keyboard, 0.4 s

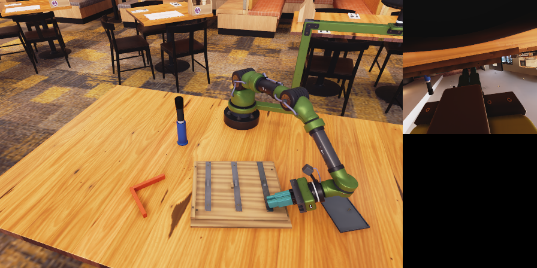R 208 682 535, -93 37 3, -3 0 -100, 6. Camera 720, -1 60 80, 100 2 0

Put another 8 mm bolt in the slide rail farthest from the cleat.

> f2 x6
